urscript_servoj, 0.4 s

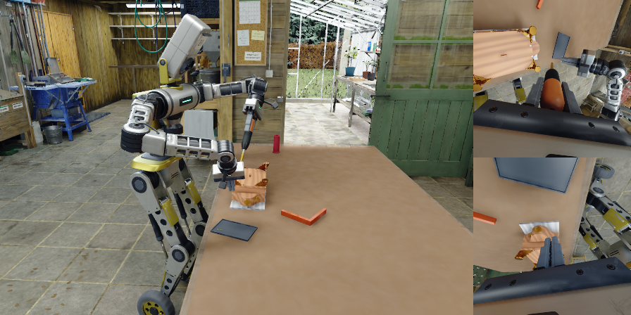R joints 74 63 -87 96 -67 69 -89, 424 -237 133, -9 51 -85, -93 -36 -11, 2. L joints 98 28 -87 99 -69 63 67, 425 -42 308, -2 -58 -81, -3 -81 58, 34. Torso joints 415. Base. Camera 850 -1301 646, -34 88 -32, 93 36 0
servoj([1.2902, 1.1083, -1.5183, 1.6682, -1.1759, 1.2108, -1.5492]) # right
rq_move(251) # right
servoj([1.7055, 0.4889, -1.5133, 1.7290, -1.2025, 1.0918, 1.1687]) # left
rq_move(177) # left
set_torso([0.415])
set_base([0.000, 0.000, 0.0000])

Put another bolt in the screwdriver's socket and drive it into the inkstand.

servoj([1.3228, 1.1645, -1.5564, 1.7755, -1.0826, 1.0236, -1.1672]) # right
rq_move(255) # right
servoj([1.6079, 0.5135, -1.4871, 1.7204, -1.2035, 1.0045, 1.0246]) # left
rq_move(200) # left
set_torso([0.412])
set_base([0.000, 0.000, 0.0002])
